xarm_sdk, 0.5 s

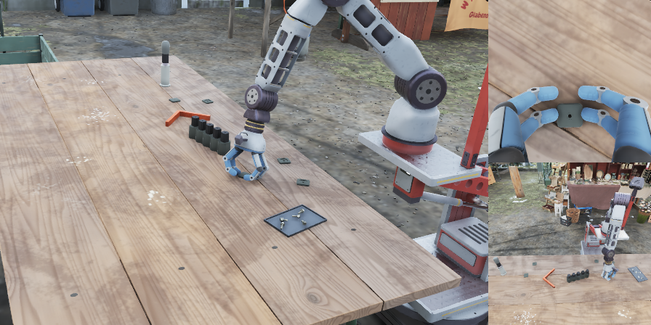R 825 -118 765, 27 18 -95, 55 -84 0, 26, tips 18 -23 129, 18 20 129, -18 25 130, -18 -25 130. Base. Camera 1537 1196 1544, -43 -79 -44, -89 45 7
arm.set_servo_cartesian([824.6, -117.9, 764.7, 179.9, -18.8, 33.2])
arm.set_gripper_position(176)
arm.move_thumb(18.4, -22.5, 129.4)
arm.move_index(18.4, 19.6, 128.6)
arm.move_middle(-18.4, 24.6, 129.9)
arm.move_ring(-18.4, -25.0, 129.8)
base.move(0.0, 0.0, 0.0)

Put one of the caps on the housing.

arm.set_servo_cartesian([824.4, -117.8, 783.3, 179.9, -18.9, 33.2])
arm.move_thumb(18.4, -22.6, 129.3)
arm.move_index(18.4, 20.3, 128.3)
arm.move_middle(-18.4, 20.4, 128.5)
arm.move_ring(-18.4, -21.0, 128.4)
